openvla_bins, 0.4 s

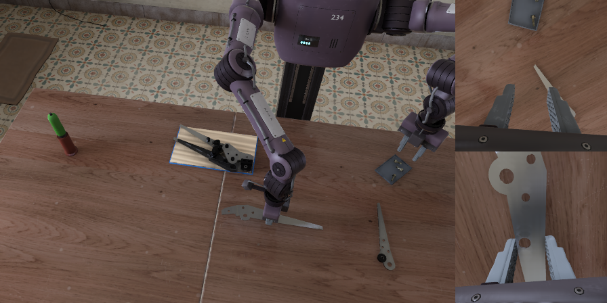R 136 205 1219, -2 58 82, 26 -79 56, 33. L 534 1 1129, -1 58 81, 72 57 -40, 38. Base. Camera 1170, 1 -58 -81

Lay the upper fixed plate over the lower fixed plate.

127 127 127 128 129 129 54 128 128 128 128 128 128 89 128 128 128
